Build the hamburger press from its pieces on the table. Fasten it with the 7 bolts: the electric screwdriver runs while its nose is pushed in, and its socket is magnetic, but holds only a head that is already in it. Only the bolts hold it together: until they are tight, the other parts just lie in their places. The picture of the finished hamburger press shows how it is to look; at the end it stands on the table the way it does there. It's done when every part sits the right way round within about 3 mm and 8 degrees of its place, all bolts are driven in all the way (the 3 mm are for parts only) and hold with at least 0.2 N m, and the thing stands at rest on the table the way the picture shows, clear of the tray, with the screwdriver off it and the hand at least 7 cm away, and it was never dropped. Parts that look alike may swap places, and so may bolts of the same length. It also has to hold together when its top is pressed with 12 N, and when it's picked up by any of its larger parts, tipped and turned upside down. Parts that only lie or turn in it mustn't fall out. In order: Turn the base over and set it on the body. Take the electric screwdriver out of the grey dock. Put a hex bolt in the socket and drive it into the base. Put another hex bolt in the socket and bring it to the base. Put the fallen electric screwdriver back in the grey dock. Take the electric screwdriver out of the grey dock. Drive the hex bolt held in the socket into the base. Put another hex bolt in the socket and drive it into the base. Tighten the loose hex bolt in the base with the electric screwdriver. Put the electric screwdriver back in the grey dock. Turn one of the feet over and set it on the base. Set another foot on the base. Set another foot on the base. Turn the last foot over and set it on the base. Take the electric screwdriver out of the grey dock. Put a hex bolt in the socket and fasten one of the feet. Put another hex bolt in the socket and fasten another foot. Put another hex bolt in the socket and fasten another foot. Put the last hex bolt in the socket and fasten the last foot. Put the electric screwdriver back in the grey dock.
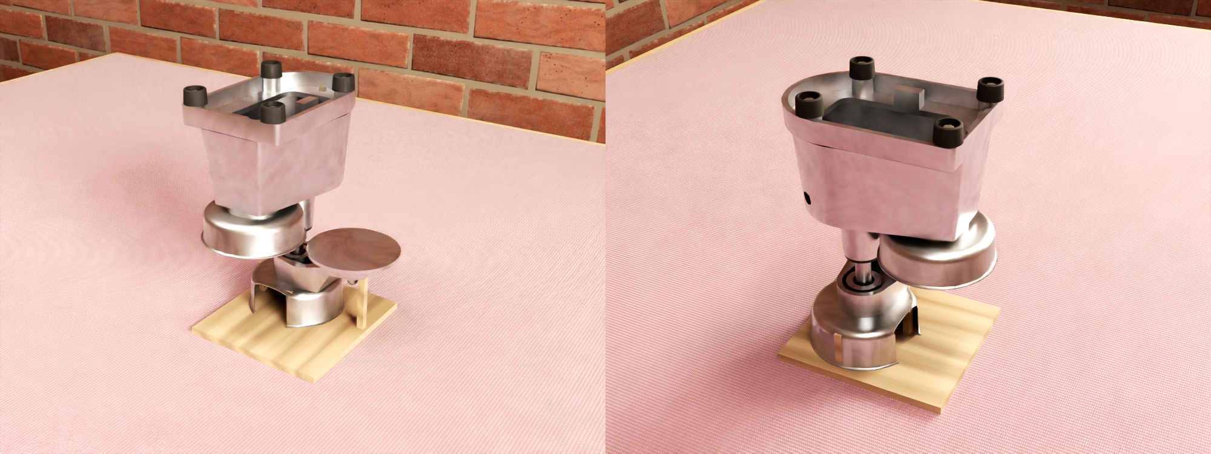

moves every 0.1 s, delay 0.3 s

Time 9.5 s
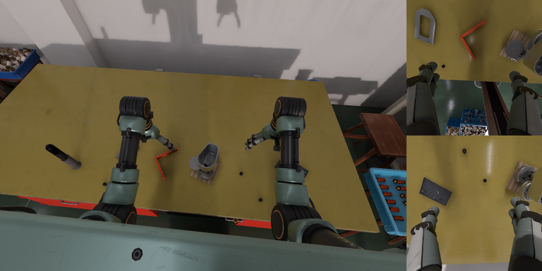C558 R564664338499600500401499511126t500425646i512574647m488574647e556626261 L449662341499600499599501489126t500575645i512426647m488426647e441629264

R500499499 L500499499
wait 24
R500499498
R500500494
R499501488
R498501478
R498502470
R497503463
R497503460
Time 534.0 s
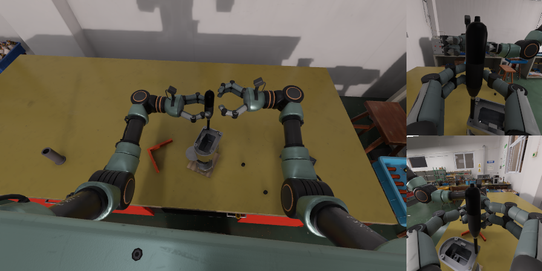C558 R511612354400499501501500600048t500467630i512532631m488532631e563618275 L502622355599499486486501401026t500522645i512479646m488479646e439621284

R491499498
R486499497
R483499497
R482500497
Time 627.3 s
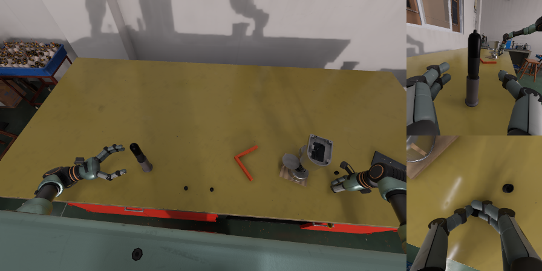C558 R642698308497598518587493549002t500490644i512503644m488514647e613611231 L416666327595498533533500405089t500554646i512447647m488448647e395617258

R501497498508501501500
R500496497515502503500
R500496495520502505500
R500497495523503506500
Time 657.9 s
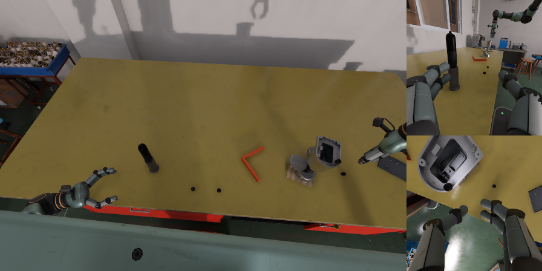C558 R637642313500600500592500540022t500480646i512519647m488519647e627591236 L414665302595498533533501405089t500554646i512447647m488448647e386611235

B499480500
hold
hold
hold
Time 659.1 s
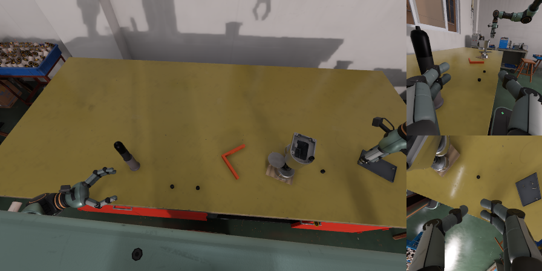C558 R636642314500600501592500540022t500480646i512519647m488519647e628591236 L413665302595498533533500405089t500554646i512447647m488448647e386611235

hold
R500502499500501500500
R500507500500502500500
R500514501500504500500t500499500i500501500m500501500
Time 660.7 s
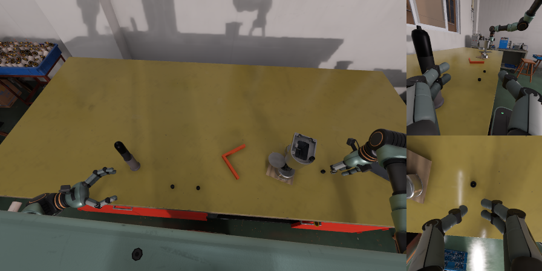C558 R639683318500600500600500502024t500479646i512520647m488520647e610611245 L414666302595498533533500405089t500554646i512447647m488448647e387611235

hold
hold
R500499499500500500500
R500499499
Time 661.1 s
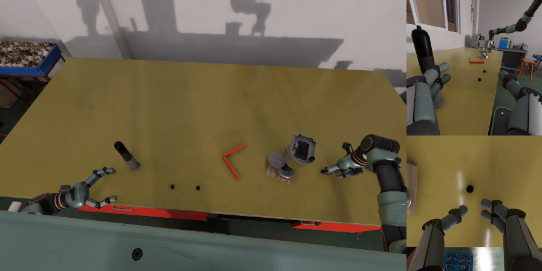C558 R639689318500600501600500497024t500479646i512520647m488520647e608613247 L414666302595498533533500405089t500554646i512447647m488448647e387611235

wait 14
R499500500
R498502503
R497506507
R496510512
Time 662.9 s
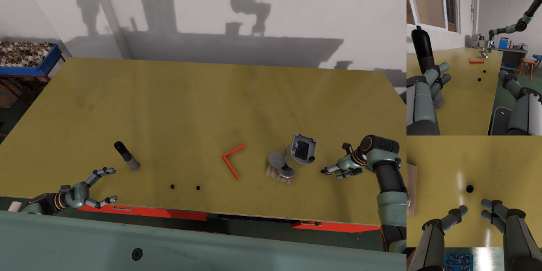C558 R639689318500600501600500497024t500479646i512520647m488520647e608613247 L414665302595498533533500405089t500554646i512447647m488448647e387611235

R495512513
R495511512
R497511508
R498510505
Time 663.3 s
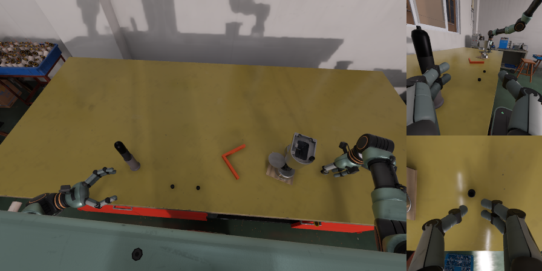C558 R638692322500600501600500497024t500479646i512520647m488520647e604613254 L414665302595498533533500405089t500554646i512447647m488448647e387611235

R500507501
R500505500
R500503499
hold
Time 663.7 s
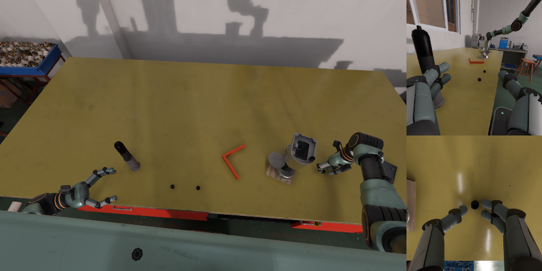C558 R637697325500600501600500497024t500479646i512520647m488520647e602613259 L414666302595498533533500405089t500554646i512447647m488448647e387611235

hold
hold
hold
hold
hold
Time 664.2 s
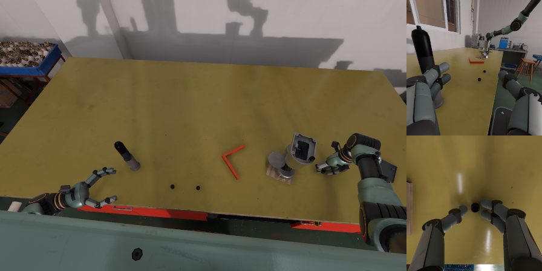C558 R637698326501600501600500497024t500479646i512520647m488520647e602613259 L414665302595498533533500405089t500554646i512447647m488448647e387611235

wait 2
Rt500503500i500497500m500497500
Rt500506500i500494500m500495500
Rm500495500
Rt500506500i500494500m500495500
Rt500506500i500494500m500495500
Rt500506500i500494500m500495500
Rt500503500i500494500m500494500
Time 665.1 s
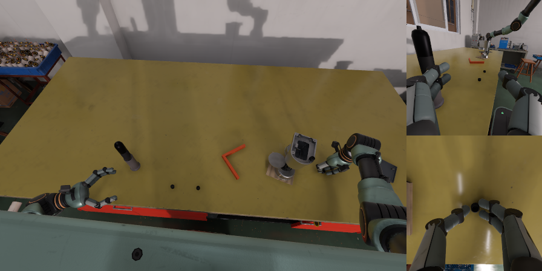C558 R637698326501600501600499497013t500485646i512515647m488515647e602613259 L414665302595498533533500405089t500554646i512447647m488448647e387611235

Rt500503499i500497499m500498499
Rt500506497i500495498m500496498
Rt500510495i500494496m500494496
Ri500493496
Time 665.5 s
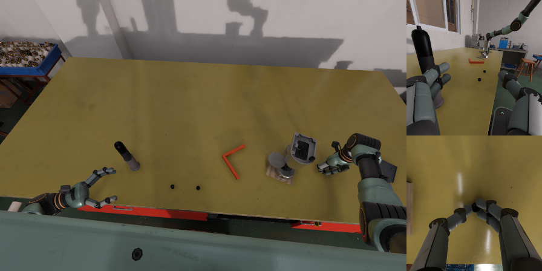C558 R637698326501600501600499497007t500487646i512511648m488512647e602613259 L414666302595498533533500405089t500554646i512447647m488448647e387611235

Rt500510496i500492497m500493497
R500499499
Ri500493498
R500499499m500492498
hold
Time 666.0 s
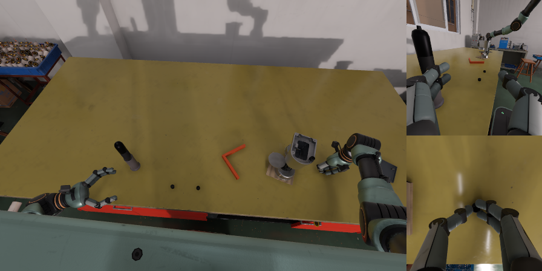C558 R637698326500600501600500497005t500489645i512510646m488512646e602613259 L414666302595498533533500405089t500554646i512447647m488448647e387611235

hold
hold
Rm500492497
hold
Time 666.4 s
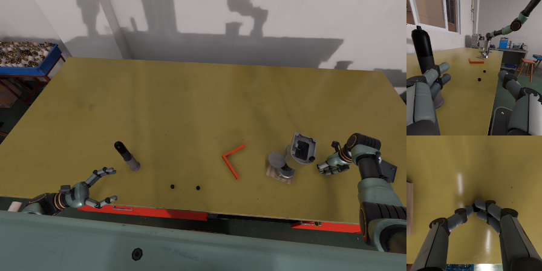C558 R637698326501600501600499497004t500490645i512509647m488512647e602613259 L414666302595498533533500405089t500554646i512447647m488448647e387611235

Rt500508497i500495498m500493497
R500497499t500506497m500494497
R500494499t500506498i500496499m500494498
R500490499t500505498i500497499
R499487498m500497499
R499486499
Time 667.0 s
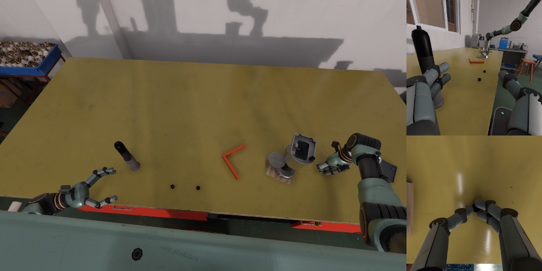C558 R637697326501600501600499497000t500492644i512507646m488510646e602613259 L414666302595498533533500405089t500554646i512447647m488448647e387611235

R500489500m500499499
R501494500
Rt500501500
hold
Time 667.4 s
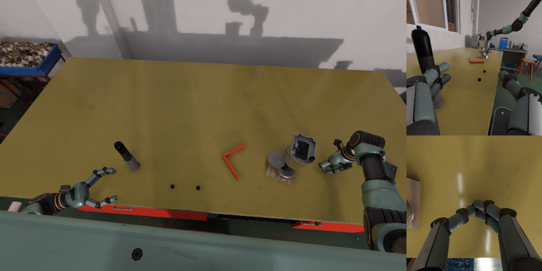C558 R636693326501600501600499497000t500493644i512507646m488509646e603613256 L414665302595498533533500405089t500554646i512447647m488448647e387611235

hold
Rm500499500
hold
R500500499
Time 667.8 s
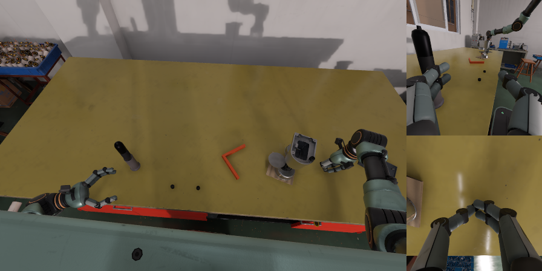C558 R637692326500600501600500497000t500493644i512507646m488509645e603613256 L414666302595498533533500405089t500554646i512447647m488448647e387611235

R499503499
R499507499
R499511499
R500511500
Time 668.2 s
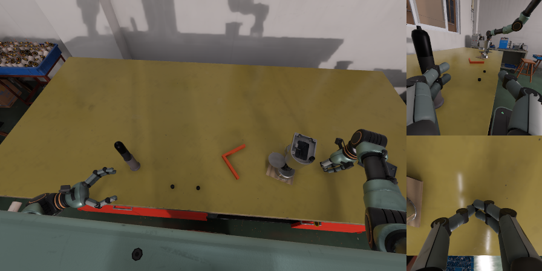C558 R637692326501600501600500497000t500493644i512507646m488509646e603613256 L414665302595498533533500405089t500554646i512447647m488448647e387611235

R500509499
R500506499
hold
hold
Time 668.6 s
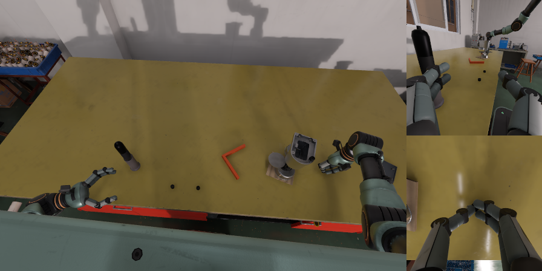C558 R636696326500600501600500497000t500493644i512507646m488509646e602613259 L414665302595498533533500405089t500554646i512447647m488448647e387611235

hold
hold
hold
hold
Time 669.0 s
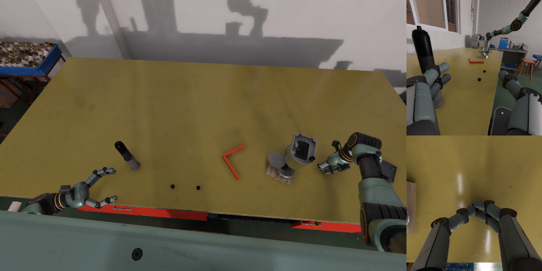C558 R637697326501600501600499497000t500494644i512507646m488509646e602613259 L414666302595498533533500405089t500554646i512447647m488448647e387612235

Rt500499501i500500499m500499500
Rt500495501i500503500m500501500
Rt500489502i500509501m500506501
Rt500488502m500507501
Rt500489502m500507501
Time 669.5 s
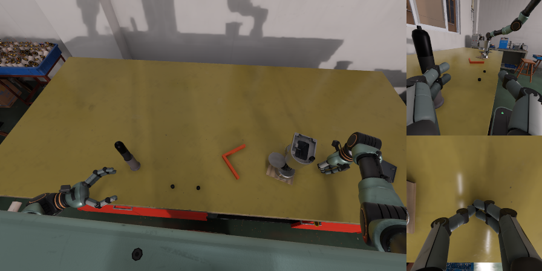C558 R637697326501600501600499497000t500494644i512507646m488510646e602613259 L414666302594498533533500405089t500554646i512447647m488448647e387612235

Rt500493501m500503500
hold
Rt500498500i500503500m500503500
Ri500504500
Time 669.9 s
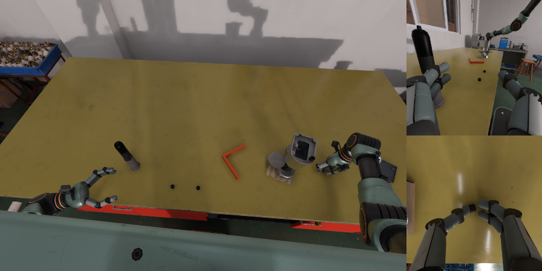C558 R636698326500600501600500497017t500482646i512516647m488516647e602613259 L414665302595498533533500405089t500554646i512447647m488448647e387611235

Rm500503500
hold
hold
hold
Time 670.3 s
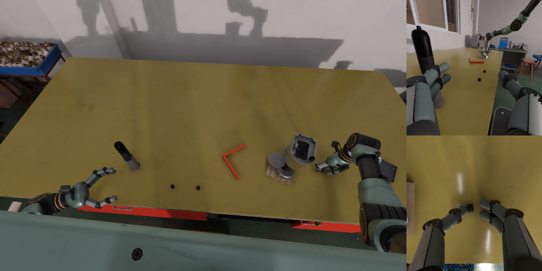C558 R636698326501600501600500497023t500479646i512519647m488519647e602613259 L414665302595498533533500405089t500554646i512447647m488448647e387611235

hold
R501497499
R501495499
R501491496
R501488494
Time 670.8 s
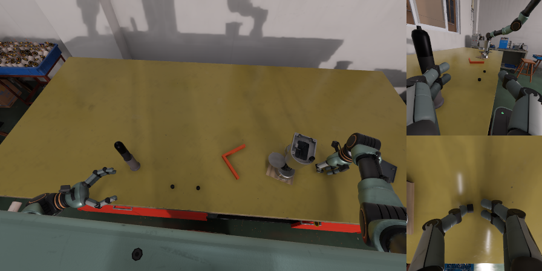C558 R636697326501600501600499497024t500479646i512520647m488520647e602613259 L414665302595498533533500405089t500554646i512447647m488448647e387611235

R501485491
R501484489
R501487488500500501500
R501490489
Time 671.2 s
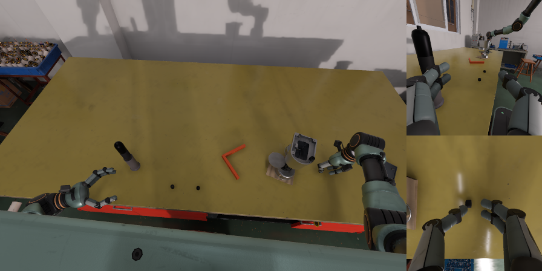C558 R637693324501600501600499497024t500479646i512520647m488520647e604613254 L414665302595498533533500405089t500554646i512447647m488448647e387611235

R501495493
R500498497
R500499499
hold
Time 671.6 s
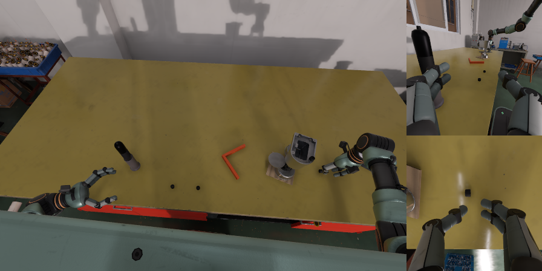C558 R637689320500600501600500497024t500479646i512520647m488520647e607613249 L414665302595498533533500405089t500554646i512447647m488448647e387611235

hold
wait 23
R500499500500498500500
R500499500500494500500
R500499501500488500500
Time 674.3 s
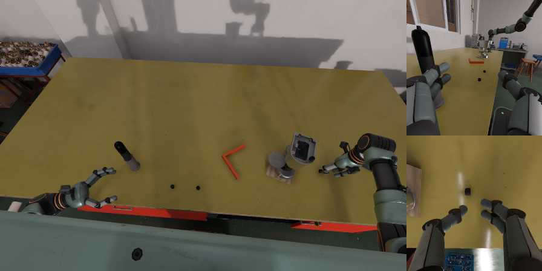C558 R637689320500600501600500497024t500479646i512520647m488520647e607613249 L414665302595498533533500405089t500554646i512447647m488448647e387611235

R500499502500480500500
R501499503500473500500
R501499504500466500500
R502499505500463500500
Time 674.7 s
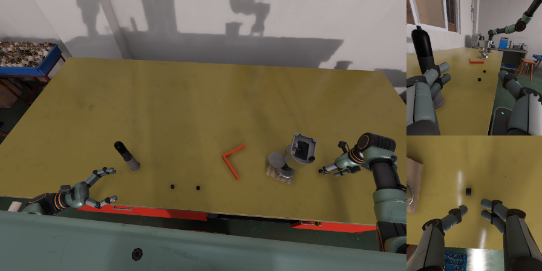C558 R637689320500600500599500514024t500479646i512520647m488520647e606613250 L414665302595498533533500405089t500554646i512447647m488448647e387611235

R501499505501461500500
R501499504501461500500
R501499504500461500500
R502499504500461500500
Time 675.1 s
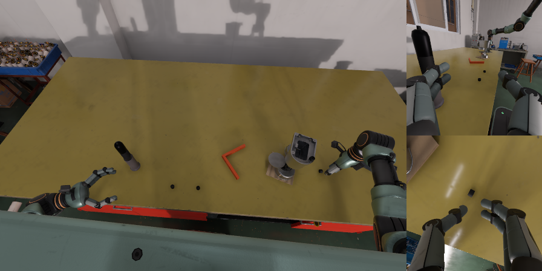C558 R638689322500600501575500566024t500479646i512520647m488520647e606613252 L414666302595498533533500405089t500554646i512447647m488448647e387611235

R501499504500461500500
R501499504500461500500
R501499504500461500500
R502499504500463500500
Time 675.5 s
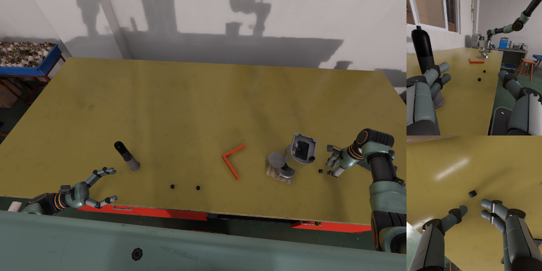C558 R639689324499600501536499593024t500479646i512520647m488520647e605612255 L414666302595498533533500405089t500554646i512447647m488448647e387611235

R502499504500468500500
R501500503500474500500
R500499502501481500500
R500499501501489500500
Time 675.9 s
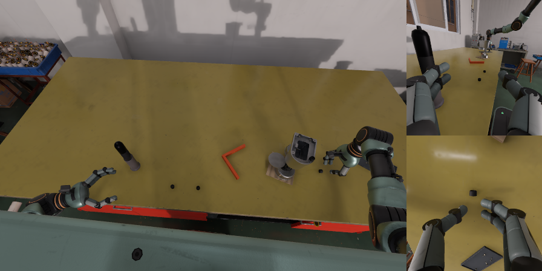C558 R640689326499600500485500599024t500479646i512520647m488520647e605611258 L414665302595498533533500405089t500554646i512447647m488448647e387611235

R500499499500495500500
hold
hold
hold
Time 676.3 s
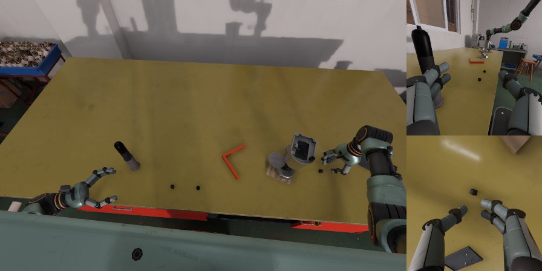C558 R641689327499600501466499594024t500479646i512520647m488520647e604611259 L414665302595498533533500405089t500554646i512447647m488448647e387611235

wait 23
R498501499
R496503498
R492506496
R488509494
R487511494501501499500
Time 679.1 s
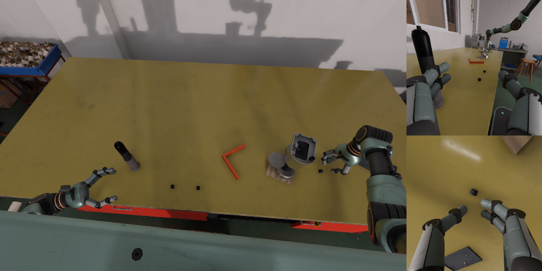C558 R640689327499600500466499594024t500479646i512520647m488520647e604611259 L414665302595498533533500405089t500554646i512447647m488448647e387611235

R488512494
R492511496
R496510498
R499507499
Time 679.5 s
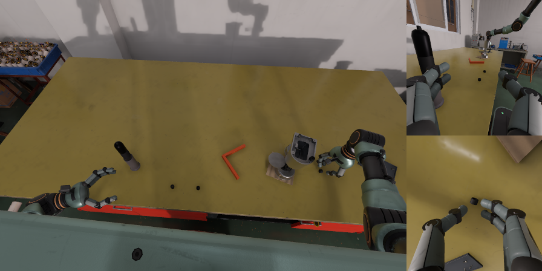C558 R636694325500600501467499594024t500479646i512520647m488520647e602615255 L414665302595498533533500405089t500554646i512447647m488448647e387611235

R500504500
R500502500
hold
hold
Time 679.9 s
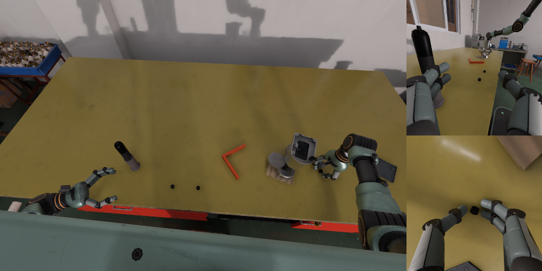C558 R634698324500600501467499594024t500479646i512520647m488520647e600615256 L414666302595498533533500405089t500554646i512447647m488448647e387611235

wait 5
R500500499
Rt500505500i500496500m500496500
R500499499t500506500i500494500m500494500
Rt500506500
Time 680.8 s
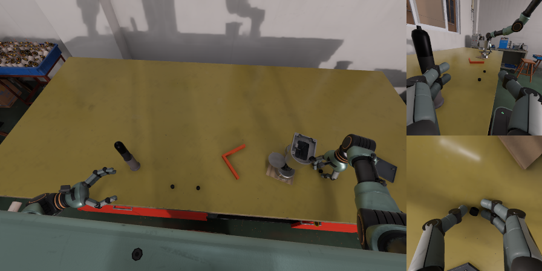C558 R634698325500600501467499594024t500479646i512520647m488520647e600615256 L414666302595498533533500405089t500554646i512447647m488448647e387611235

Rt500506500i500494500m500494500
Rt500506500i500494500m500494500
Rt500501500i500494500m500499500
Rt500500499i500494500
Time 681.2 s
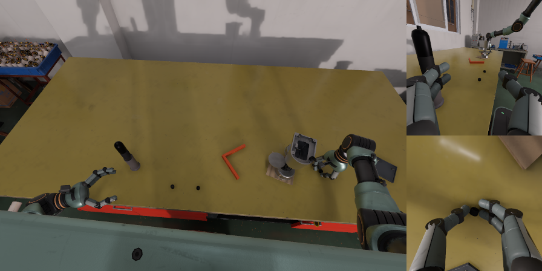C558 R634698325500600501467499594013t500485646i512515647m488515647e600615256 L414666302595498533533500405089t500554646i512447647m488448647e387611235

R500500499t500500499i500494500
Rt500505498i500499499m500496498
Rt500508498i500498498m500493498
Rt500511496i500497497m500491497
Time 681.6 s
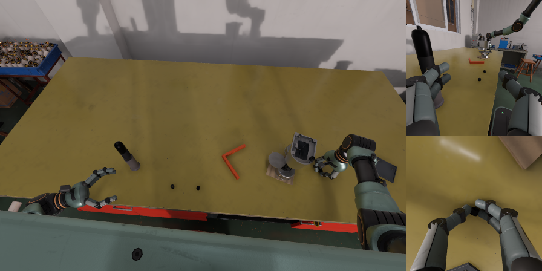C558 R634698325500600501467499594009t500486646i512508647m488515648e600615256 L414666302595498533533500405089t500554646i512447647m488448647e387611235

Ri500496498m500490497
R500500499m500489496
hold
hold
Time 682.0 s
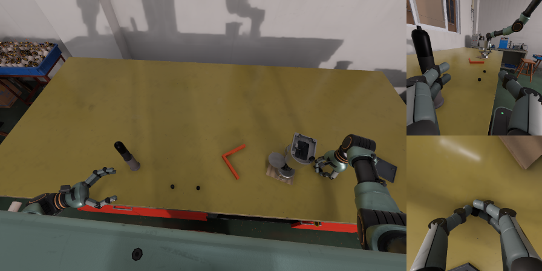C558 R634698325500600501467499594004t500489645i512505645m488515647e600615256 L414665302595498533533500405089t500554646i512447647m488448647e387611235

Rm500488496
hold
Rt500507498
hold
hold
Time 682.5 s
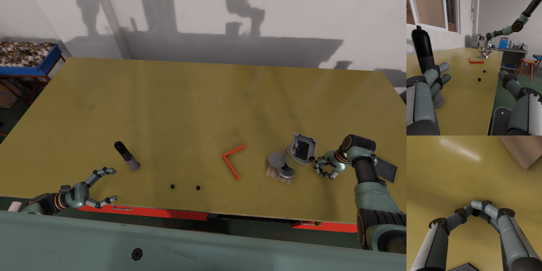C558 R634698325500600501467499594002t500489645i512503644m488515648e600615256 L414666302595498533533500405089t500554646i512447647m488448647e387611235

Rt500507497
hold
hold
Rm500488495
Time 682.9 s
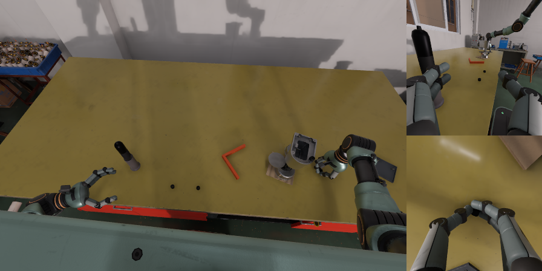C558 R634698325500600501467499594003t500489646i512503644m488515648e600615256 L414666302595498533533500405089t500554646i512447647m488448647e387611235

hold
R500498500
R501496500m500489496
R503493500500502500500m500488496
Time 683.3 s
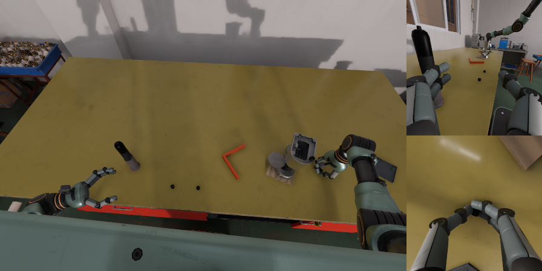C558 R634698325500600501467499594003t500489645i512503644m488514647e600615256 L414666302595498533533500405089t500554646i512447647m488448647e387611235

R505490499500506500500
R509490499500514500500
R513494498500523500500
R514497499500530501500
